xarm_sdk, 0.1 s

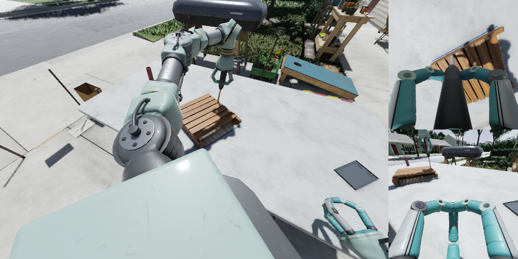R 502 -44 868, 34 93 -14, 79 -36 -50, 0, tips 0 -7 133, 7 4 133, -6 4 132. L 495 608 952, 2 1 -100, 19 -98 -1, 28, tips 0 21 132, 19 -14 132, -19 -11 131. Base. Head 64 50. Camera 53 65 1352, 28 58 -77, 90 -44 0
right.set_servo_cartesian([502.3, -43.9, 867.9, -105.3, -58.6, -6.9])
right.set_gripper_position(0)
right.move_thumb(0.0, -7.0, 133.2)
right.move_index(7.0, 4.0, 133.4)
right.move_middle(-6.1, 4.1, 131.5)
left.set_servo_cartesian([494.7, 608.0, 951.7, -179.7, -1.3, 10.7])
left.set_gripper_position(168)
left.move_thumb(0.0, 20.8, 132.0)
left.move_index(18.8, -14.3, 131.9)
left.move_middle(-18.9, -10.6, 131.5)
base.move(0.0, 0.0, 0.0)
head.move(64.0, 50.4)

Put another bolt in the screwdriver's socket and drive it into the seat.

right.set_servo_cartesian([505.5, -42.6, 876.5, -105.7, -58.6, -6.5])
right.move_thumb(0.0, -2.3, 130.0)
right.move_index(1.1, 0.9, 129.4)
right.move_middle(-2.7, 1.6, 129.0)
left.set_servo_cartesian([493.8, 611.1, 946.1, -179.9, -0.7, 10.6])
left.set_gripper_position(78)
left.move_thumb(0.0, 11.8, 126.5)
left.move_index(6.3, -3.8, 123.4)
left.move_middle(-5.4, -3.1, 123.0)
base.move(0.1, 0.0, 0.0)
head.move(63.9, 50.4)
